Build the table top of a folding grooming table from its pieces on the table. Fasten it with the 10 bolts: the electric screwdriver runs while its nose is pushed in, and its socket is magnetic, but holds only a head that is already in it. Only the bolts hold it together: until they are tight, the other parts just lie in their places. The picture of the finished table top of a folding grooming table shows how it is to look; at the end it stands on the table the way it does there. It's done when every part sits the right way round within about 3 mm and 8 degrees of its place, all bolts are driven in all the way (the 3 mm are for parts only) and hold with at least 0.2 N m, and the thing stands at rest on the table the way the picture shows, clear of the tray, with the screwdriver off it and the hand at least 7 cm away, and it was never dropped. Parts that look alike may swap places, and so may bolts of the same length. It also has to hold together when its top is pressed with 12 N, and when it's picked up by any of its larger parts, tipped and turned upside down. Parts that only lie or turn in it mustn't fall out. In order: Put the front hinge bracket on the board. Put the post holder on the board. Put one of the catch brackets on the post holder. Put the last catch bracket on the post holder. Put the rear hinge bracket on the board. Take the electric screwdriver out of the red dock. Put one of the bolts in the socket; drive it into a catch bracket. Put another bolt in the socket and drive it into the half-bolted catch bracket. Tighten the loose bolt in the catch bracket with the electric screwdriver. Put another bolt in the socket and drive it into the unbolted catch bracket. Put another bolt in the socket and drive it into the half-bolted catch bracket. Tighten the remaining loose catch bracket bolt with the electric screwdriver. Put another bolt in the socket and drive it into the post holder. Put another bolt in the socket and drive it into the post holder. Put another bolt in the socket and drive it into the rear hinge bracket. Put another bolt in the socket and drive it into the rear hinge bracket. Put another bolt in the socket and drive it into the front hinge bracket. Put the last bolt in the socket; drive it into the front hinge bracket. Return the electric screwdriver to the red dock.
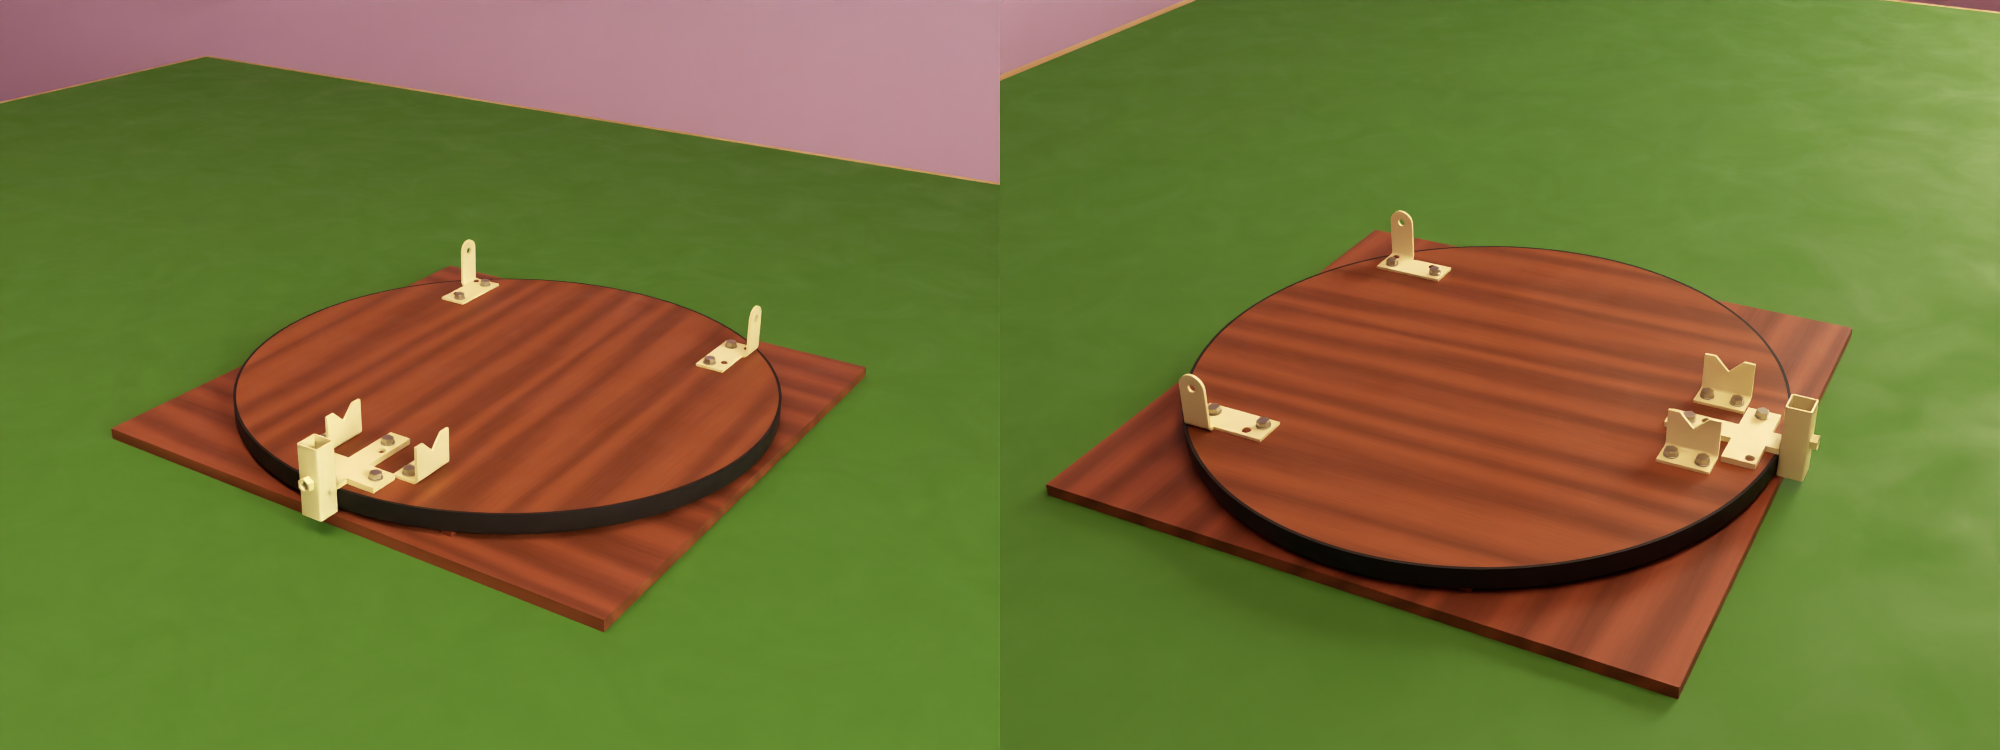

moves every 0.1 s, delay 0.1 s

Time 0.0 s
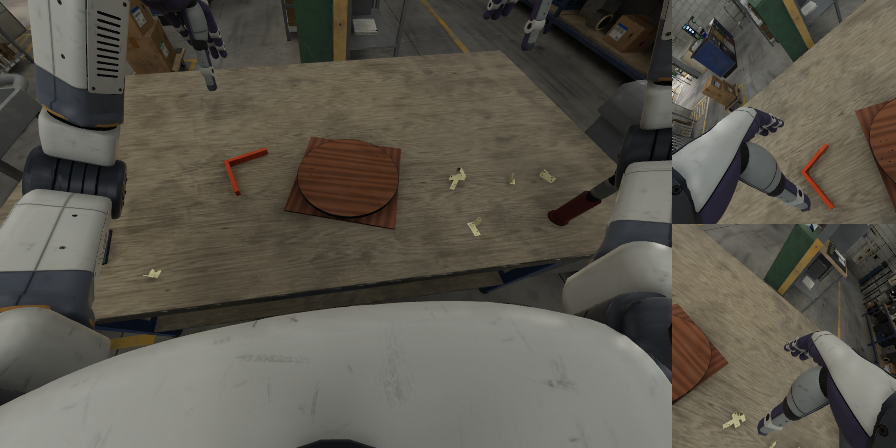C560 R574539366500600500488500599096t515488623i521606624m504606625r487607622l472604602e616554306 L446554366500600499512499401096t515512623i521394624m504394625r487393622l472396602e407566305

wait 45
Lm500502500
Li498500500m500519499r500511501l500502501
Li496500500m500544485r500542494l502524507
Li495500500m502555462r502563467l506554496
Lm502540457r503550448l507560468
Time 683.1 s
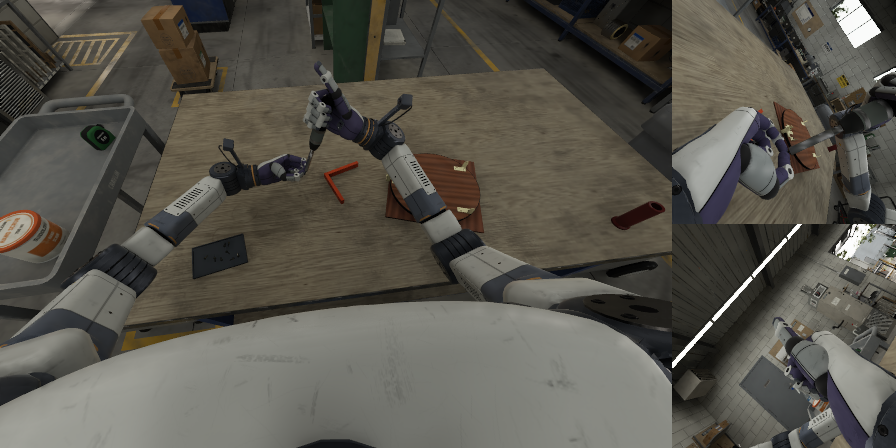C560 R488567351434463434442469576000t567595579i522538570m505533562r489531561l472539570e570615295 L483619360592500462462482409000t517460606i519447608m507456566r490458558l479459553e400601280

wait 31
Lt500499499i500501499
Lt500501500i500499500
Lt500503500i500497500
Lt500505500i499496500
Lt500503500i499495500
Lm500500502r500500502l500500502
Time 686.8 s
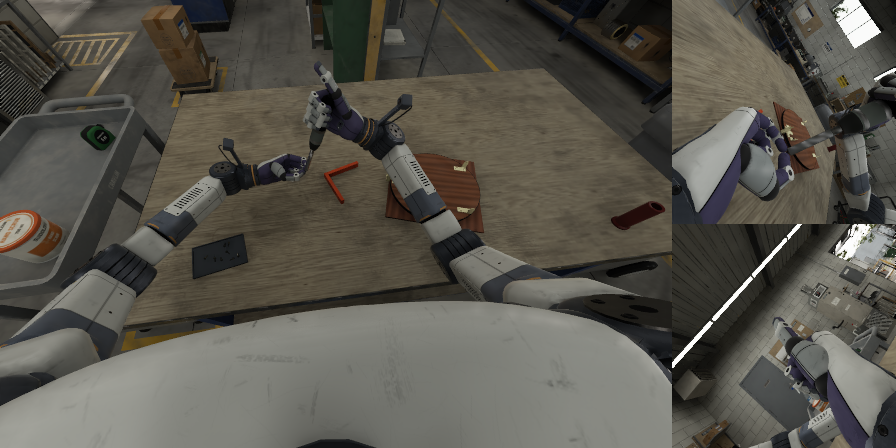C560 R488567351434463434442469576000t567595579i522538569m505533562r489531561l472539570e570616295 L483619360592500462462482409000t517463606i519445608m507456566r490458558l479459553e400601280

Lm500502504l500500503
hold
Lm500501503r500500502
Lm499500502l500500502
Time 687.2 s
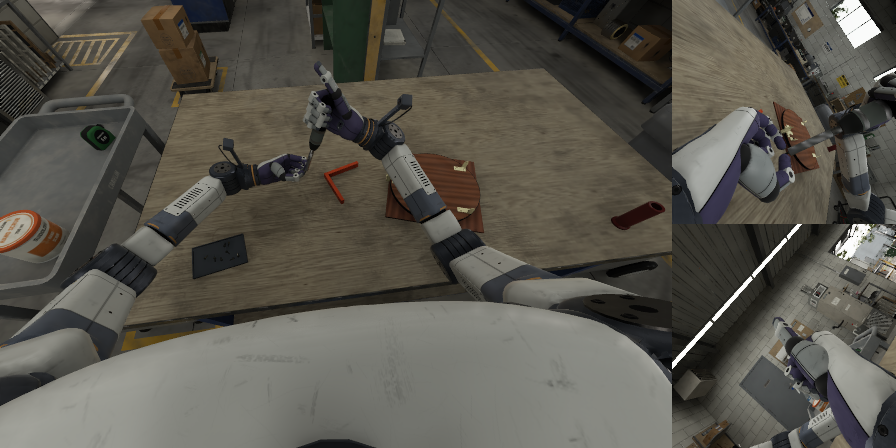C560 R488567351434463434442469576000t567595579i522538569m505533562r489531561l472539570e570616295 L483619360592500462462482409000t517464606i518441608m507458570r490459561l479459556e400601280

L497500501m499500502r499500502
L492500503i500501500r499500502
L483501506m500499502r500500502l500501501
L477503508r500500502e502502500
R508502502500503498500 L486501506501499505500l500501501
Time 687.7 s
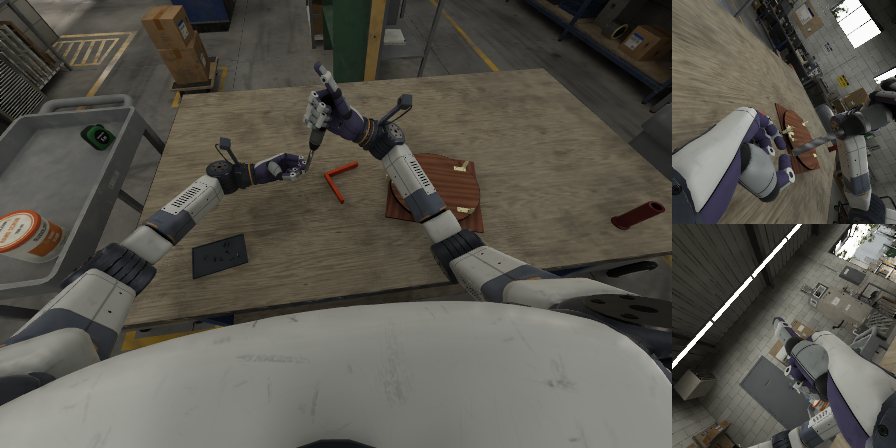C560 R488567351434463434442469576000t567595579i522538569m505533562r489531561l472539570e570616295 L479619361592500462462482409000t517464606i518441608m506458572r490459563l478460558e400601281

R520505506500506496500e522499494 L506496503503497513500m500499501r500501502l501501501
R535509509500510494500 L523489501505495521500m500499501r500501501
R544510510500513493500 L532486500507493527500i500501500r500501501
R544512510499513492500 L533486500507492528500t501499499i501502499
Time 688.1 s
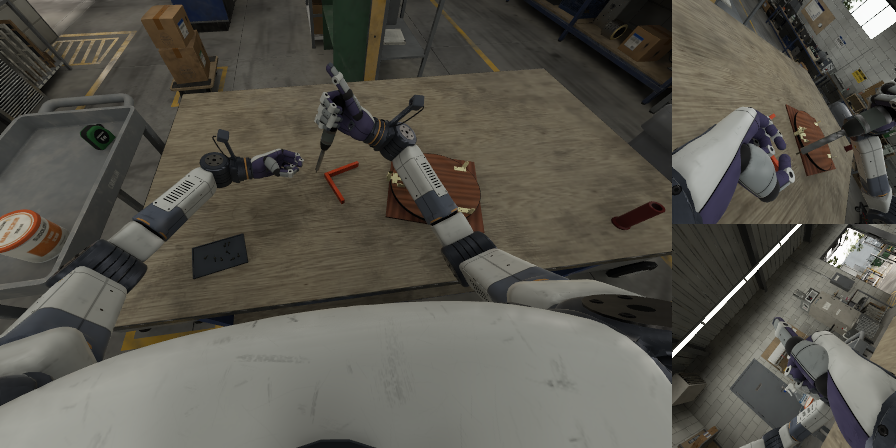C560 R495569354428466440447472580000t567595579i522538569m505533562r489531561l472539570e578615292 L480619363592517465469480407000t517464606i518442608m506457574r490459566l479461559e396597281

R539510509499512493500 L530485500507492525500t501497499i501504498m500500497r500500497l500500498
R535510509500511493500e532495485 L528487500506493522500t501498499
R534509509500511493500 L527488500506494522500t500498499m500500497r500500497l501500497e508448530
R535510510500511493500 L528488501506494523500t499501501i499498501m500500502r500500502l500500502
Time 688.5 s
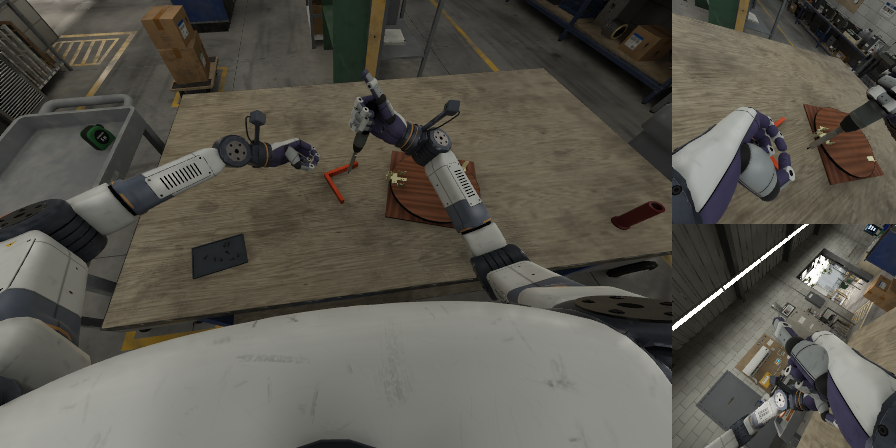C560 R511574358415473455460478589000t567595579i522538569m505533562r489531561l472539570e591615285 L492615364583551478486481403000t518462605i519445607m506457572r490460564l479461558e391575291

R536510510500511493500 L529488502506493524500r500500502l500500502
R541512512499512492500 L530488503506493525500t500501501r500500502
R544512514499513492500 L530488503507492525500m500500502r500500501l500500501
R541513513499513493500 L528489502506493522500m500500501r500500501
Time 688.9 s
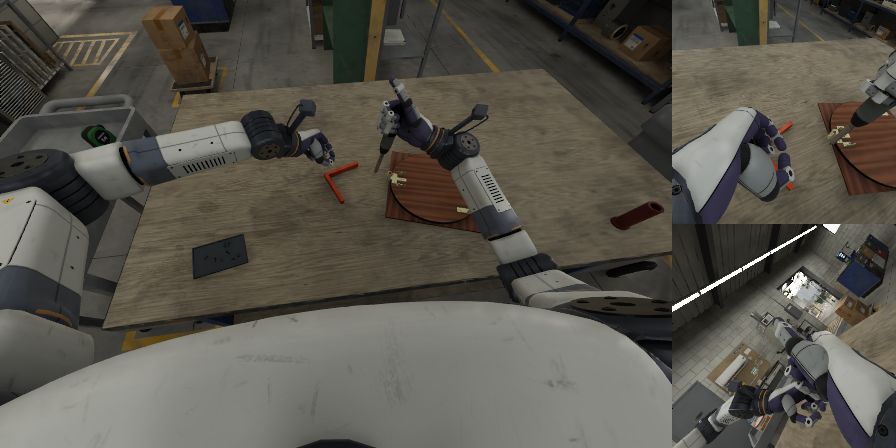C560 R527579363406482470473483595000t567594579i522538569m505533562r489531561l472539570e602612278 L503611365563577490500487401000t517463606i519443608m506457573r490460565l479461559e401563302

R532514511500511494500e518494488 L524491501505494519500e541480522
R518518506500506496500 L518494501504495516500i500501500
R508521503500503497500i500501495 L514495500503497512500
R501519500 L507497500502499506500
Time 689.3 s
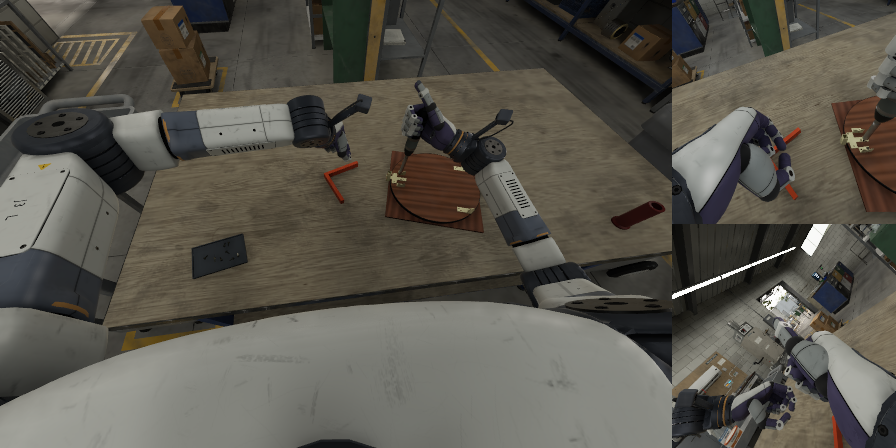C560 R540585368402489484486485598000t567594579i522538569m505533562r489531561l472539570e608609273 L512608366539592502511497401000t517463606i518443608m506457574r490460566l478461560e417555311

R500514499 L502499499
R499507499 L499501499500499501500
hold
hold
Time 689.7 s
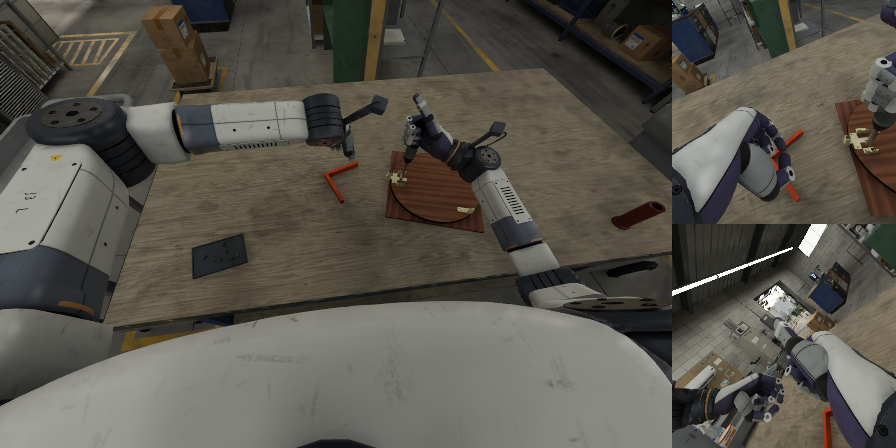C560 R540592368402490485486486598000t567594579i522538569m505533562r489531561l472539570e606611272 L513607366534594504513500401000t517463606i519444608m506457574r490460566l478461560e421554313

hold
hold
L500499500
hold
hold
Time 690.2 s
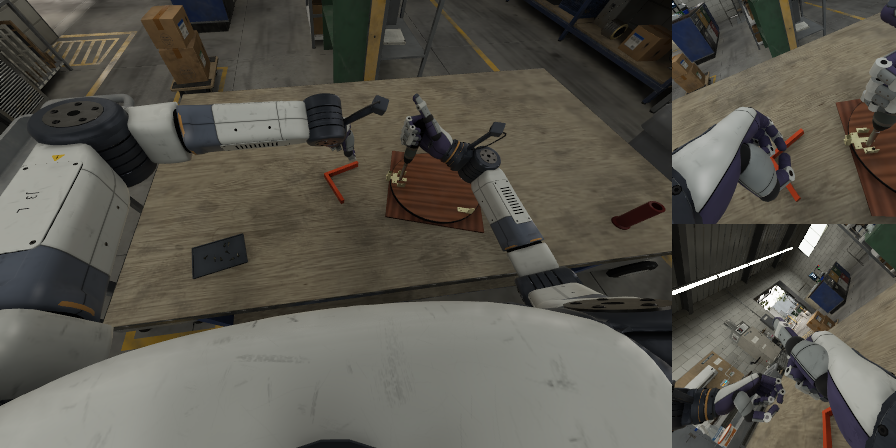C560 R540592368402490485486486598000t567594579i522538569m505533562r489531561l472539570e606611272 L513607366534594504513500401000t517463606i519444608m506457574r490460566l478461560e421554313

hold
hold
hold
hold
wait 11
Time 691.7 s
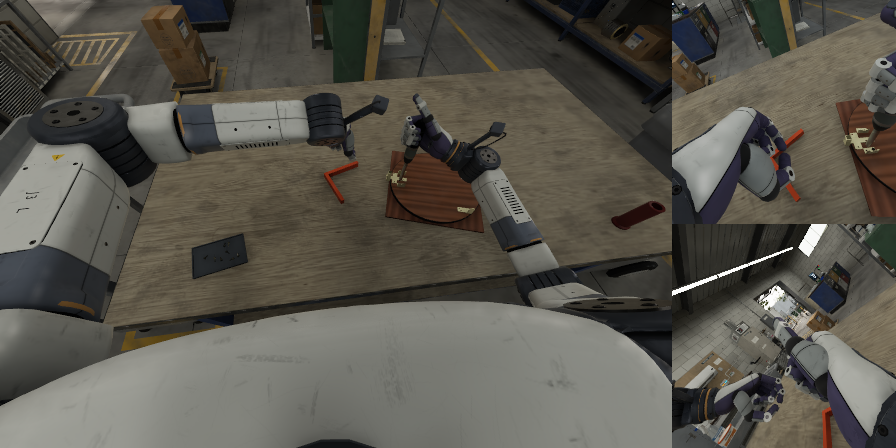C560 R540592368402490485486486598000t567594579i522538569m505533562r489531561l472539570e606611272 L513607366534594504513500401000t517463606i519444608m506457574r490460566l478461560e421554313

hold
hold
hold
hold
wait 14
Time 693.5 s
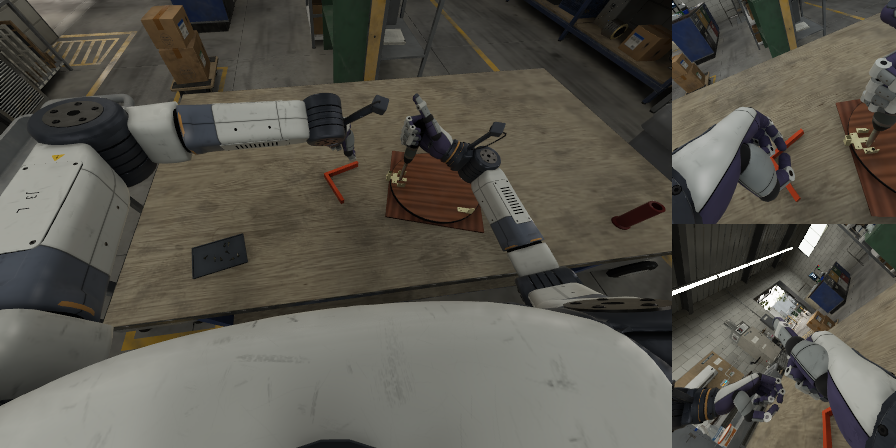C560 R540592368402490485486486598000t567594579i522538569m505533562r489531561l472539570e606611272 L513607366534594504513500401000t517463606i519444608m506457574r490460566l478461560e421554313

hold
hold
hold
hold
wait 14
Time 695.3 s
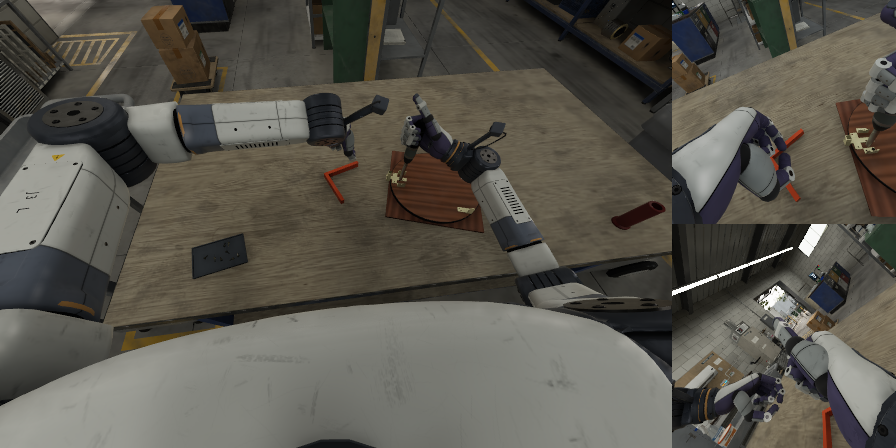C560 R540592368402490485486486598000t567594579i522538569m505533562r489531561l472539570e606611272 L513607366534594504513500401000t517463606i519444608m506457574r490460566l478461560e421554313

hold
hold
hold
hold
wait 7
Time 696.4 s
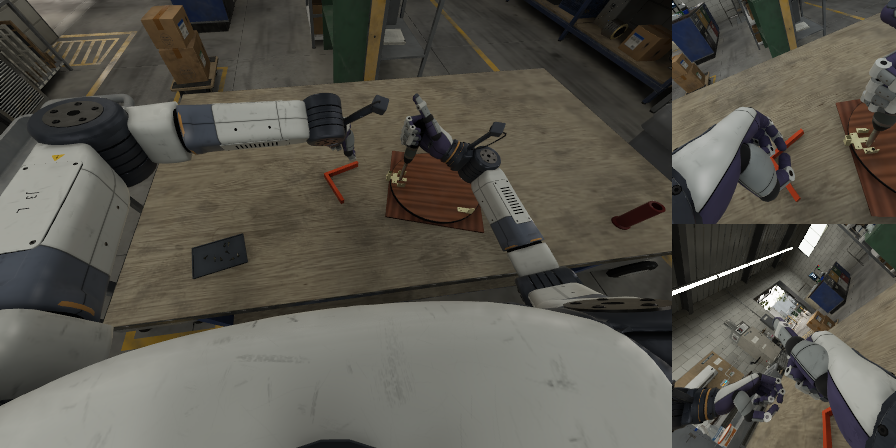C560 R540592368402490485486486598000t567594579i522538569m505533562r489531561l472539570e606611272 L513607366534594504513500401000t517463606i519444608m506457574r490460566l478461560e421554313

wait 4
R500500499
R499501498
R499503497
R499505497
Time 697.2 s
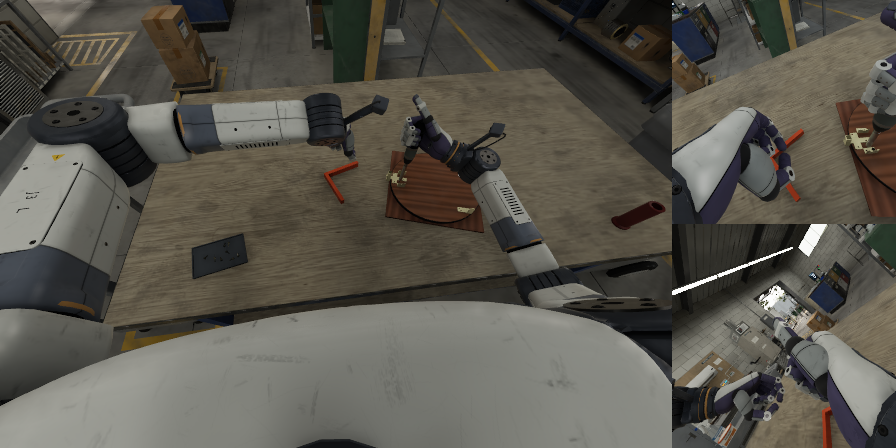C560 R540592368402490485486486598000t567594579i522538569m505533562r489531561l472539570e606612271 L513607366534594504513500401000t517463606i519444608m506457574r490460566l478461560e421554313

R500505498
R500505499
R500503500
hold
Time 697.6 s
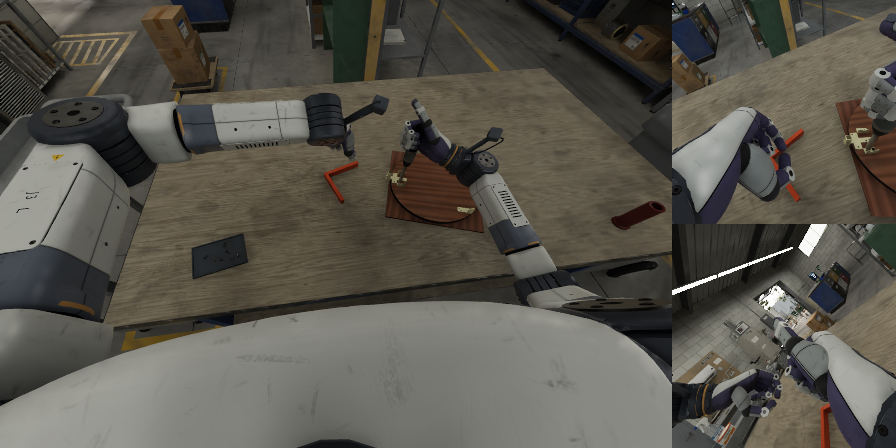C560 R540594367402490485486486598000t567594579i522538569m505533562r489531561l472539570e606613270 L513607366534594504513500401000t517463606i519444608m506457574r490460566l478461560e421554313

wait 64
R500500499
hold
R500501499
hold
R500502500
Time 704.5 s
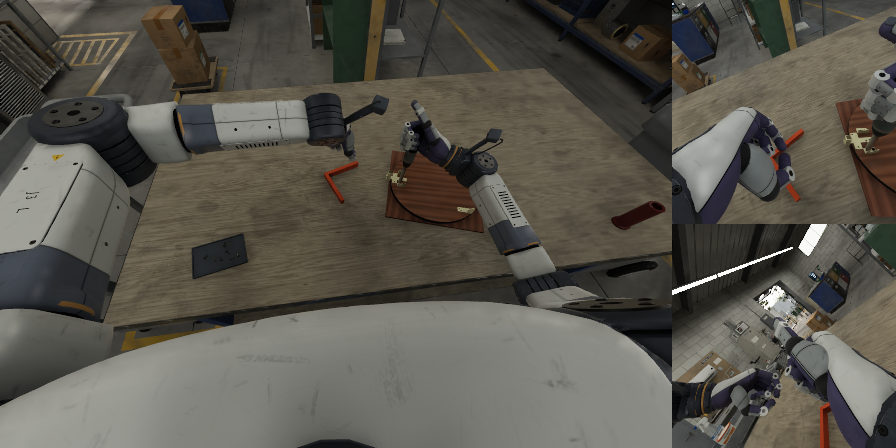C560 R540595367402490485486486598000t567594579i522538569m505533562r489531561l472539570e605613270 L513607366534594504513500401000t517463606i519444608m506457574r490460566l478461560e421554313

hold
R500501499
R500501499
hold
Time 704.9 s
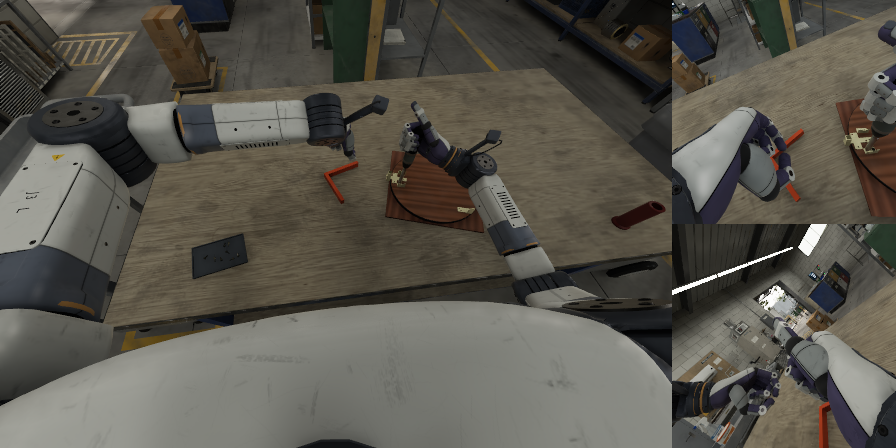C560 R540596367402490485486486598000t567594579i522538569m505533562r489531561l472539570e605613270 L513607366534594504513499401000t517463606i519444608m506457574r490460566l478461560e421554313

hold
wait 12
R500499501
R500500502
R499501501
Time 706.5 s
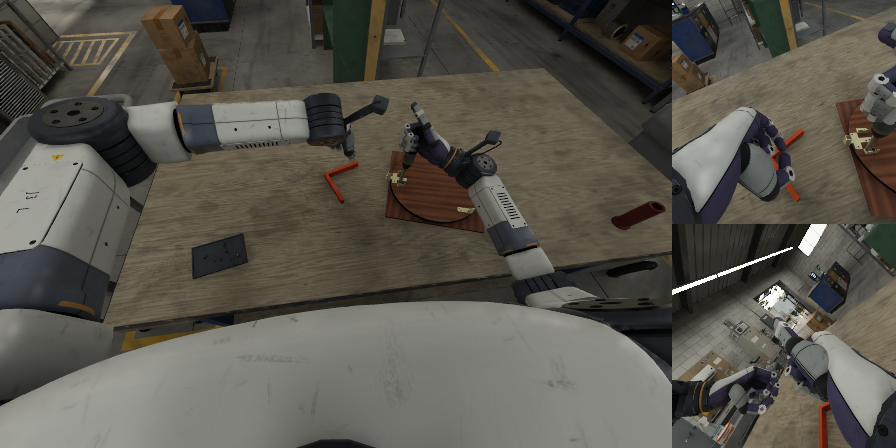C560 R540596367402490485486486598000t567594579i522538569m505533562r489531561l472539570e605613270 L513607366534594504513500401000t517463606i519444608m506457574r490460566l478461560e421554313

R499502500
R500502499
R500502499
hold
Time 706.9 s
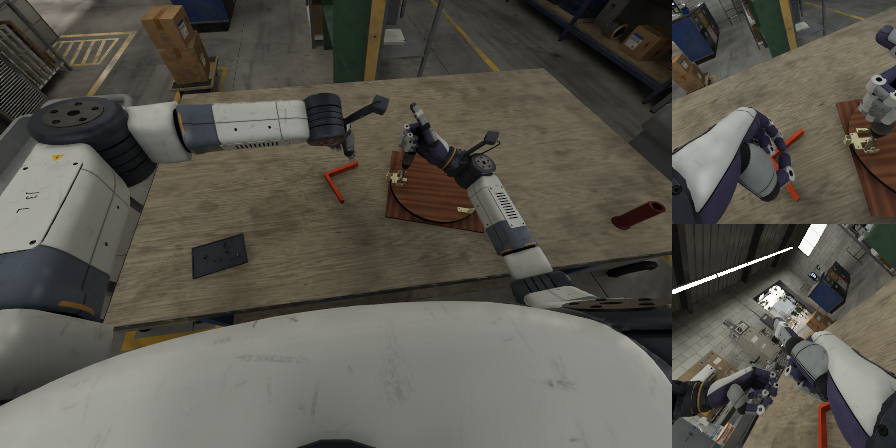C560 R540597367402490485486486598000t567594579i522538569m505533562r489531561l472539570e604613270 L513607366534594504513500401000t517463606i519444608m506457574r490460566l478461560e421554313

hold
hold
hold
hold
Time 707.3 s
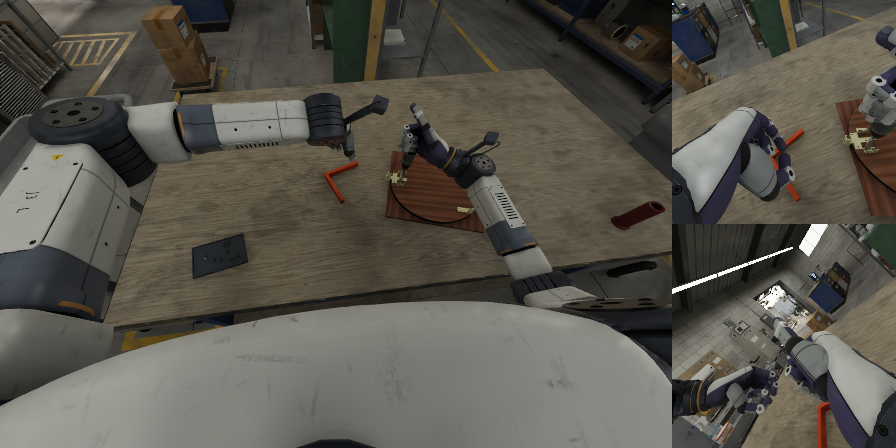C560 R540597367402491485486485598000t567594579i522538569m505533562r489531561l472539570e605613271 L514607366534594504513500401000t517463606i519444608m506457574r490460566l478461560e421554313

hold
hold
hold
hold
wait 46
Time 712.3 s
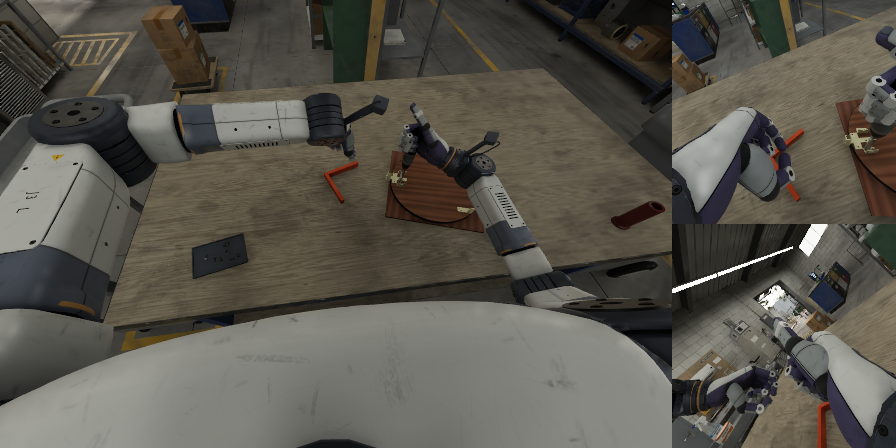C560 R540597367402491485486485598000t567594579i522538569m505533562r489531561l472539570e605613271 L514607366534594504513500401000t517463606i519444608m506457574r490460566l478461560e421554313

hold
hold
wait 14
R501499501
R501498501
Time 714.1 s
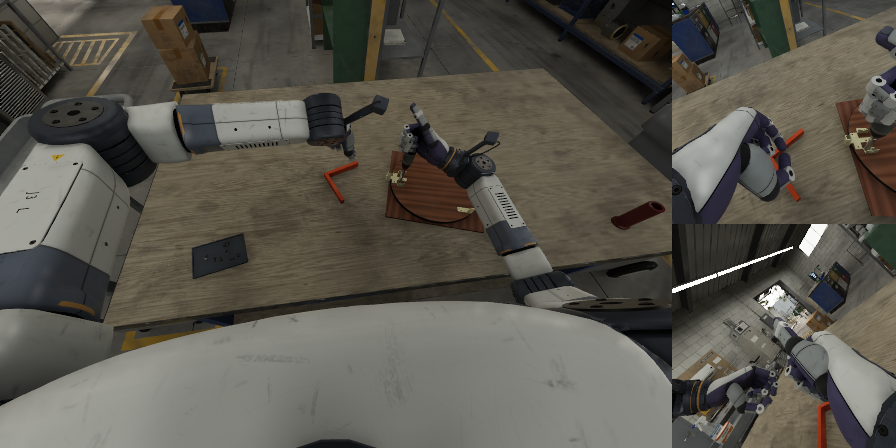C560 R540597367402491485486485598000t567594579i522538569m505533562r489531561l472539570e605613271 L514607366534594504513500401000t517463606i519444608m506457574r490460566l478461560e421554313

R501497500
hold
R500499499
R500500500
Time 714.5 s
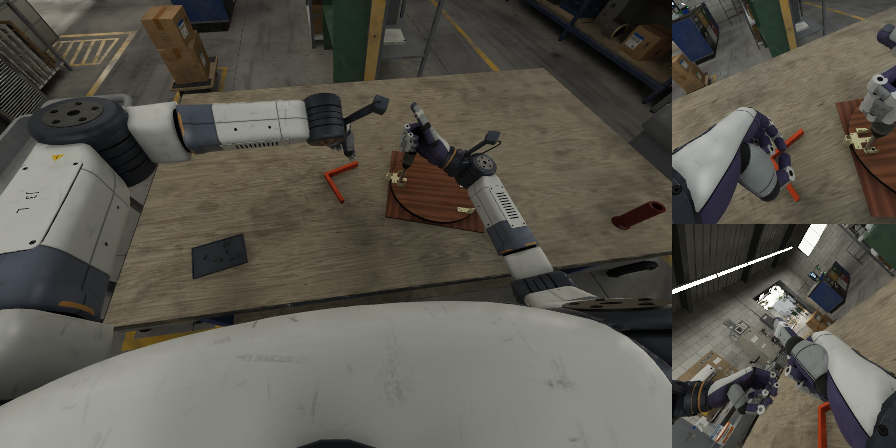C560 R540596367402490485486486598000t567594579i522538569m505533562r489531561l472539570e605613270 L513607366534594504513499401000t517463606i519444608m506457574r490460566l478461560e421554313

R500501500
R499501500
hold
Rl500500497
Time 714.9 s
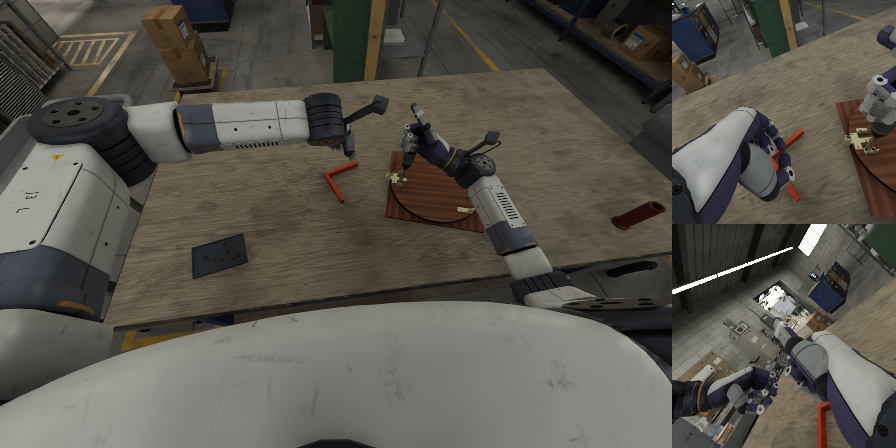C560 R540597367402490485486486598000t567594579i522538569m505533562r489531561l472539570e604613270 L513607366534594504513500401000t517463606i519444608m506457574r490460566l478461560e421554313

R500501500
hold
hold
hold
hold
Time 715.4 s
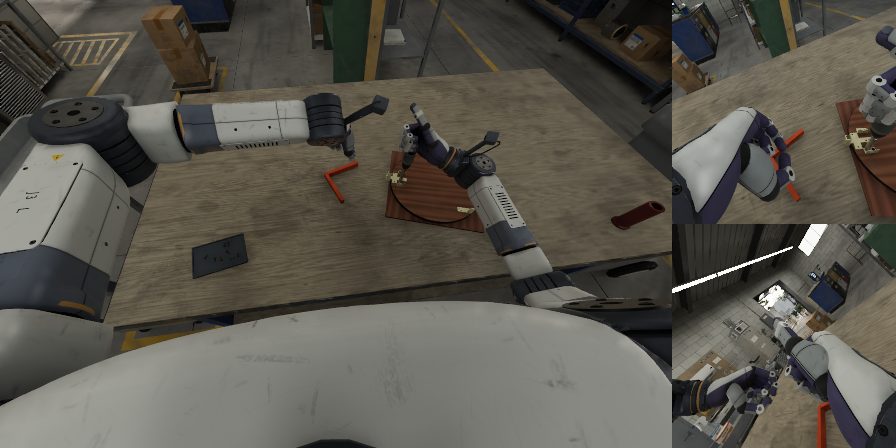C560 R540597367402491485486485598000t567594579i522538569m505533562r489531561l472539570e605613271 L513607366534594504513500401000t517463606i519444608m506457574r490460566l478461560e421554313

hold
hold
hold
hold
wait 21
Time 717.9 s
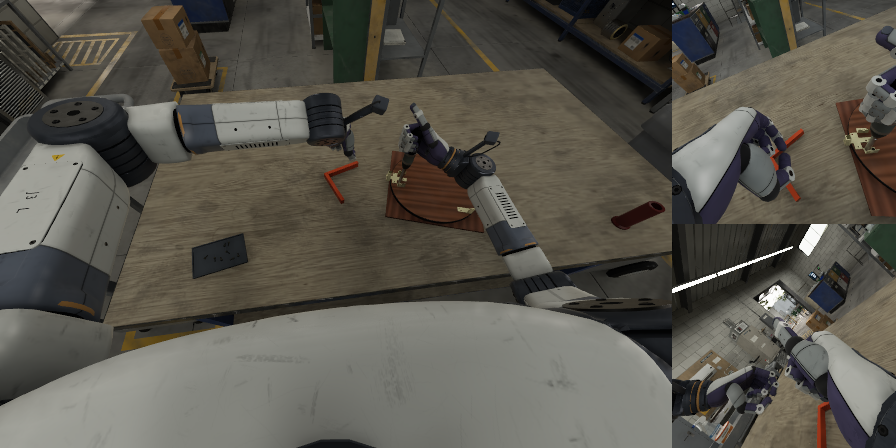C560 R540597367402491485486485598000t567594579i522538569m505533562r489531561l472539570e605613271 L513607366534594504513500401000t517463606i519444608m506457574r490460566l478461560e421554313

hold
hold
hold
hold
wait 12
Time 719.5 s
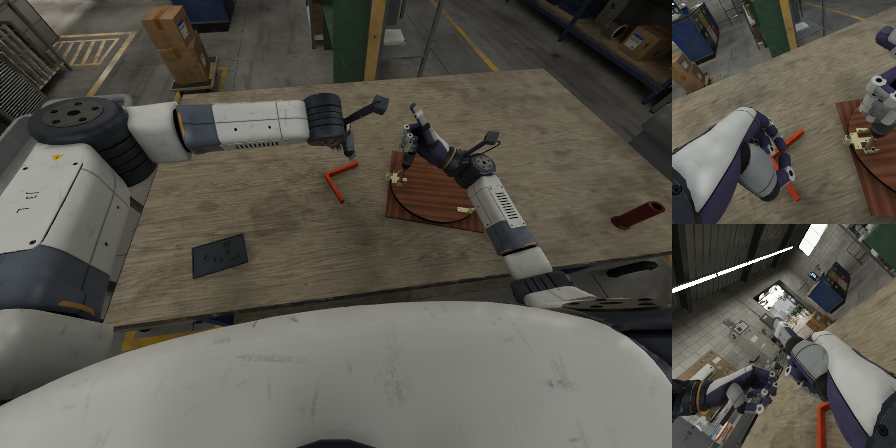C560 R540597367402491485486485598000t567594579i522538569m505533562r489531561l472539570e605613271 L514607366534594504513500401000t517463606i519444608m506457574r490460566l478461560e421554313

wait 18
R500499500
R500498500
hold
R500498500
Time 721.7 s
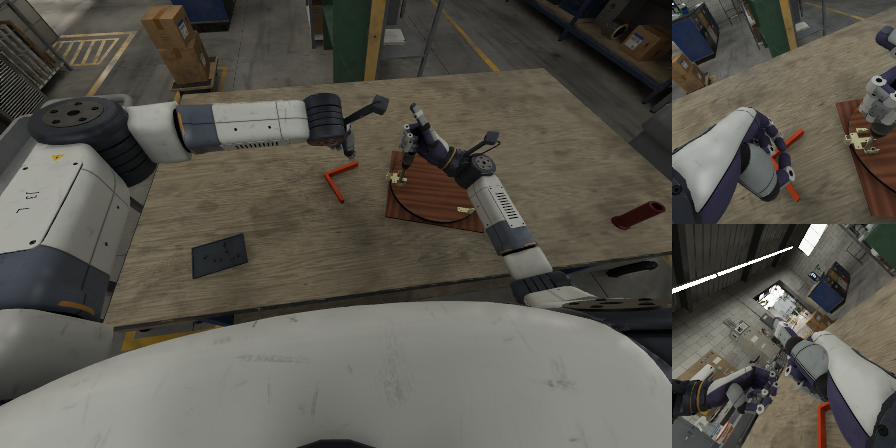C560 R540597367402491485486485598000t567594579i522538569m505533562r489531561l472539570e604613270 L513607366534594504513499401000t517463606i519444608m506457574r490460566l478461560e421554313

hold
R499500500
R499501501
R500501501m500503494
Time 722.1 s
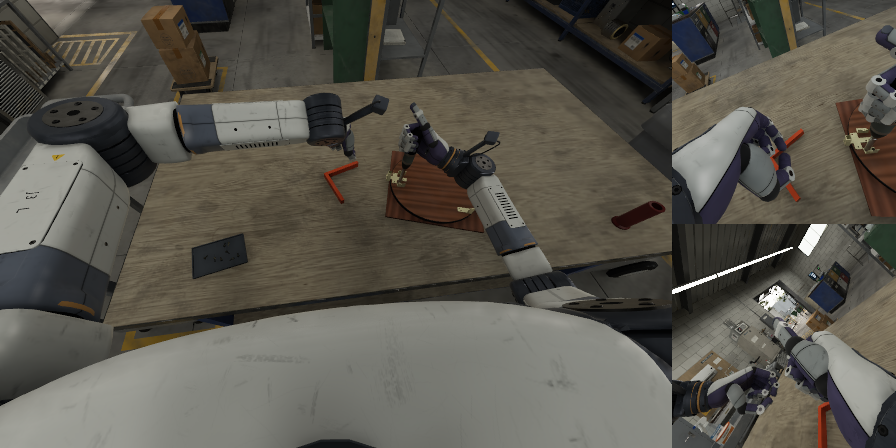C560 R540597367402490485486486598000t567594579i522538569m505533562r489531561l472539570e604613270 L513607366534594504513500401000t517463606i519444608m506457574r490460566l478461560e421554313

Rr499502495
R500501500
hold
Rr500502495
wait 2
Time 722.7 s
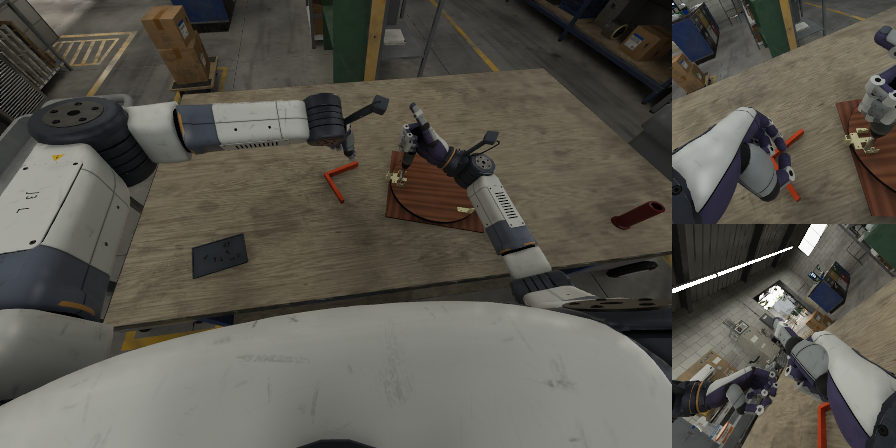C560 R540597368402491485486485598000t567594579i522538569m505532561r489530560l472539570e604613271 L513607366534594504513500401000t517463606i519444608m506457574r490460566l478461560e421554313

hold
hold
hold
hold
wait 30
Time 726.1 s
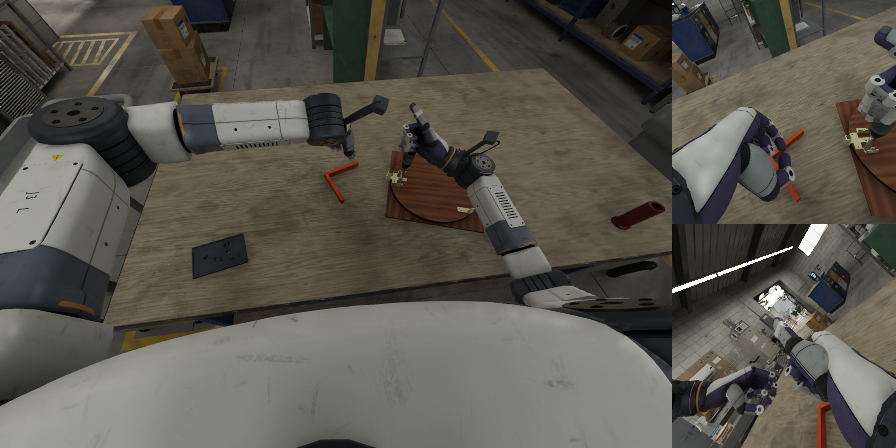C560 R540597368402491485486485598000t567594579i522538569m505532561r489530560l472539570e604613271 L514607366534594504513500401000t517463606i519444608m506457574r490460566l478461560e421554313

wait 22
R500499500
R500498500
hold
R501499500
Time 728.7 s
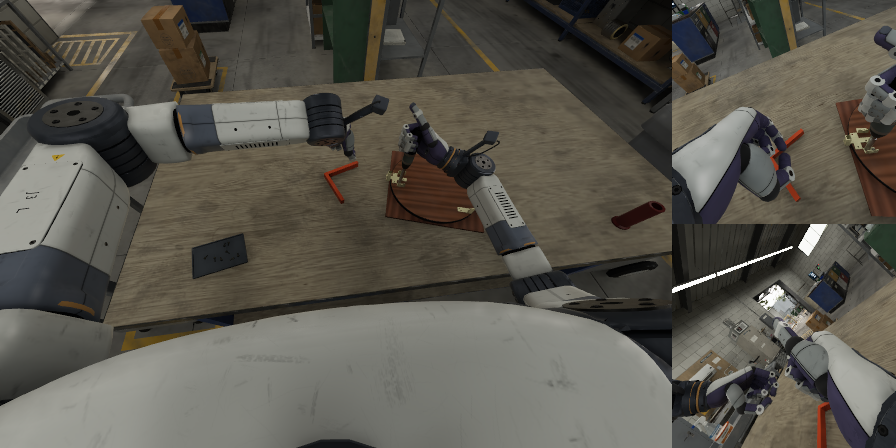C560 R540597367402491485486486598000t567594579i522538569m505532561r489530560l472539570e604613271 L513607366534594504513500401000t517463606i519444608m506457574r490460566l478461560e421554313

hold
R500501500
R500502500
hold
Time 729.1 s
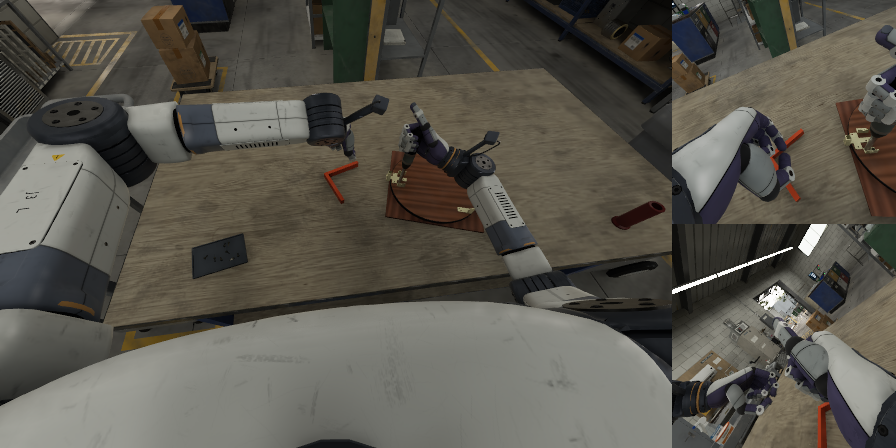C560 R540597368402490485486485598000t567594579i522538569m505532561r489530560l472539570e604614271 L513607366534594504513500401000t517463606i519444608m506457574r490460566l478461560e421554313

hold
hold
hold
hold
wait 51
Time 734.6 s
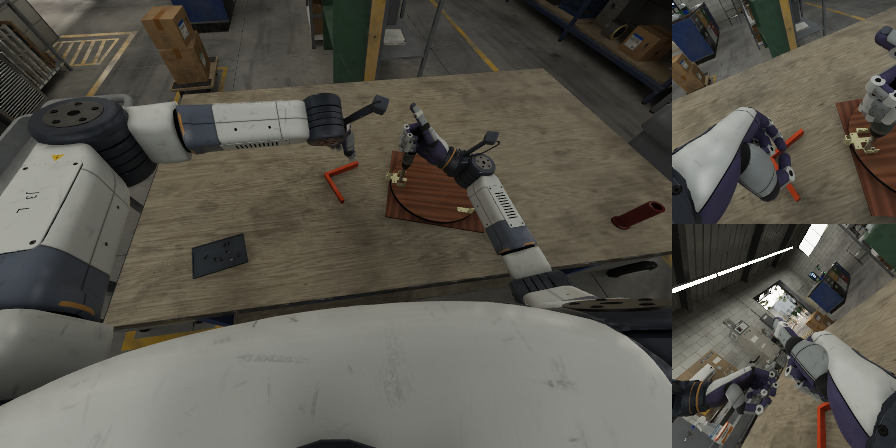C560 R540597368402491485486485598000t567594579i522538569m505532561r489530560l472539570e604614271 L514607366534594504513500401000t517463606i519444608m506457574r490460566l478461560e421554313

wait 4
R500503500
R500504500
R500505500499500500500
R500506500
R501506500
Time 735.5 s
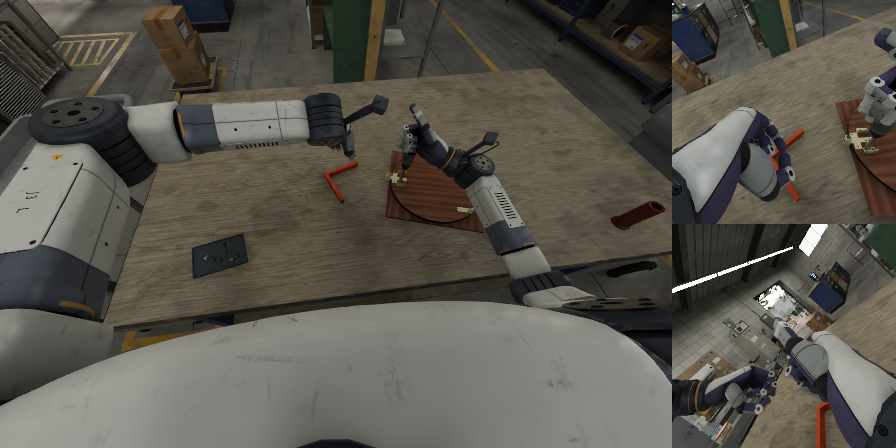C560 R540597368402491485486485598000t568594579i522538569m505532561r489530560l472539570e604614271 L514607366534594504513500401000t517463606i519444608m506457574r490460566l478461560e421554313

R501506500
hold
hold
hold
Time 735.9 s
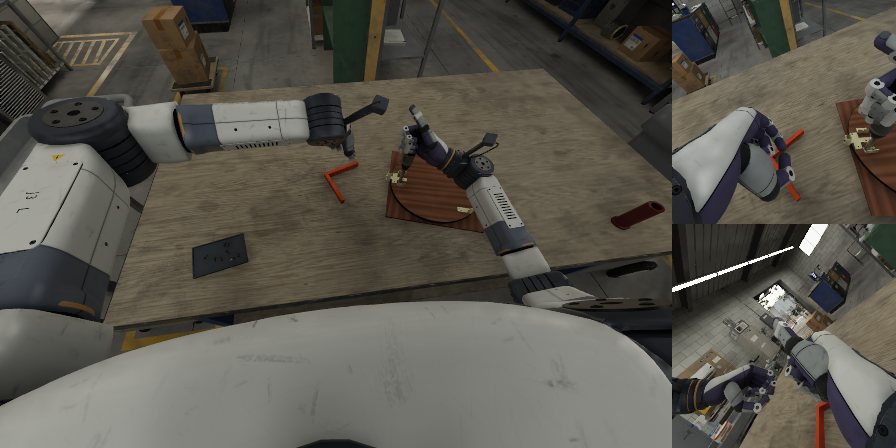C560 R540598368402491485486485598000t568594579i522538569m505532561r489530560l472539570e604614271 L514607366534594504513500401000t517463606i519444608m506457574r490460566l478461560e421554313

R500505501
hold
hold
hold
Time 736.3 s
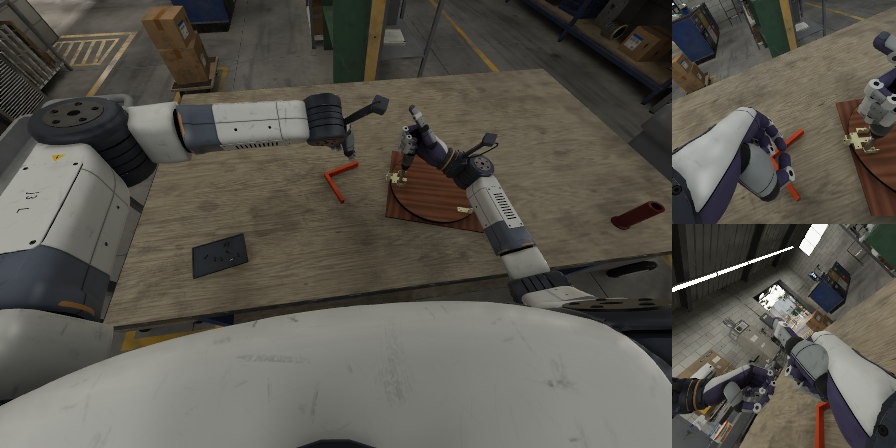C560 R540598368402491485486485598000t568594579i522538569m505532561r489530560l472539570e604614271 L514607366534594504513500401000t517463606i519444608m506457574r490460566l478461560e421554313

hold
hold
hold
hold
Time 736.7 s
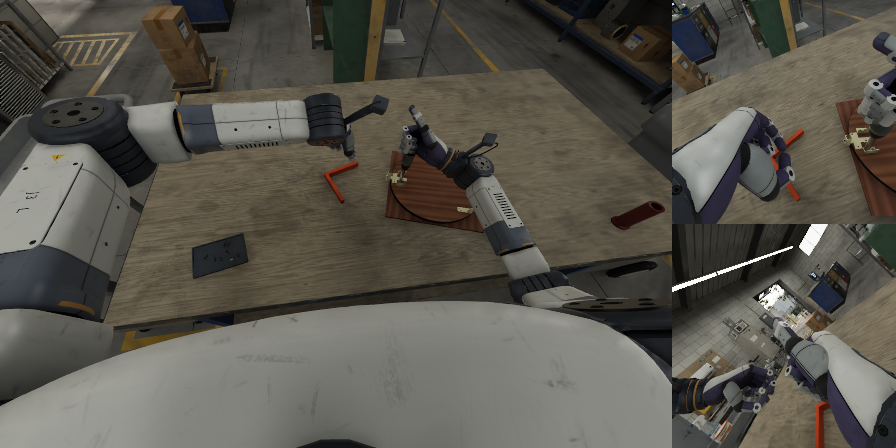C560 R540598368402492485486485598000t568594579i522538569m505532561r489530560l472539570e604614271 L514607366534594504513500401000t517463606i519444608m506457574r490460566l478461560e421554313

hold
hold
hold
R501505501
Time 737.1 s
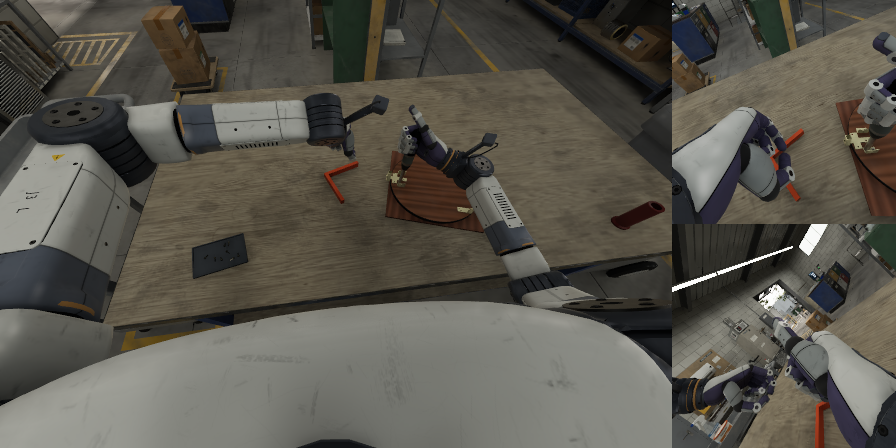C560 R540598368402492485486485598000t568594579i522538569m505532561r489530560l472539570e604614271 L514607366534594504513500401000t517463606i519444608m506457574r490460566l478461560e421554313

hold
Ri500500496
R501504500
hold
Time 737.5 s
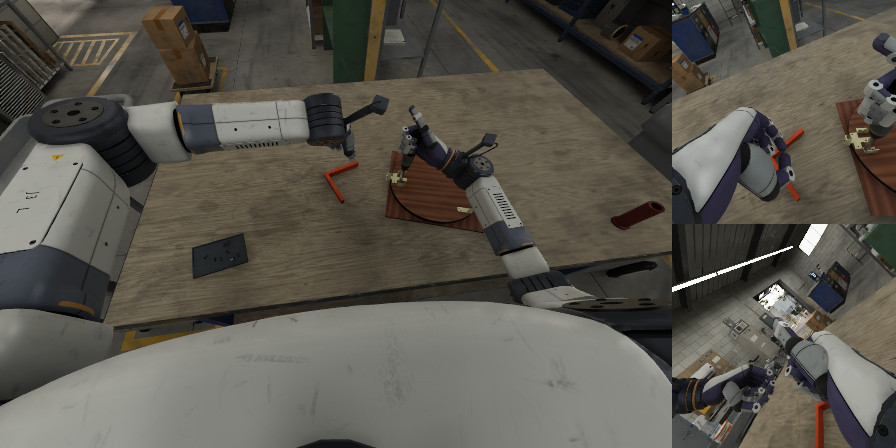C560 R540598368402491485486485598000t568594579i522538569m505532561r489530560l472539570e604614271 L514607366534594504513500401000t517463606i519444608m506457574r490460566l478461560e421554313

hold
Ri500501495
R501504501
R501505501
